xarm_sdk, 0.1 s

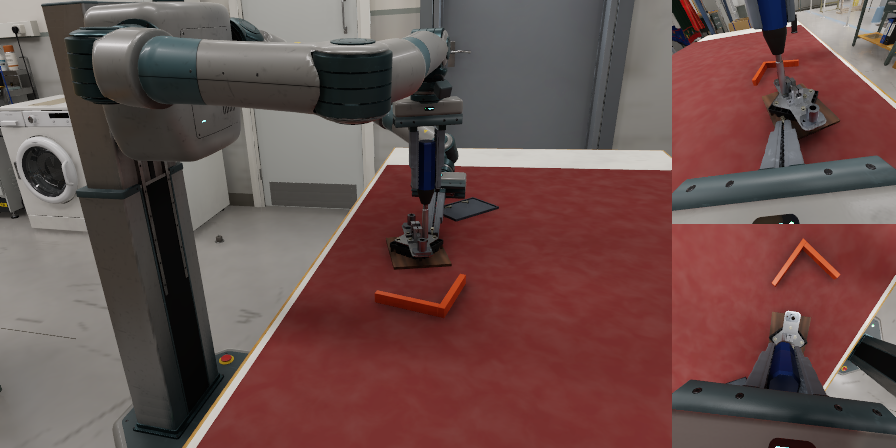R 561 40 168, 0 0 -100, -96 -29 0, 34. L 569 120 22, 0 -85 -52, -100 0 0, 3. Base. Camera 672 -957 488, -28 88 -38, 96 27 -6
right.set_servo_cartesian([560.8, 39.8, 168.1, 179.7, -0.2, -73.2])
right.set_gripper_position(227)
left.set_servo_cartesian([568.6, 120.3, 22.1, 179.7, -58.6, -89.8])
left.set_gripper_position(19)
base.move(0.0, 0.0, 0.0)

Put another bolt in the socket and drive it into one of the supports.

right.set_servo_cartesian([560.9, 40.5, 174.0, 179.7, -0.3, -73.2])
right.set_gripper_position(161)
left.set_servo_cartesian([568.8, 119.9, 17.1, 179.8, -58.1, -89.7])
left.set_gripper_position(1)
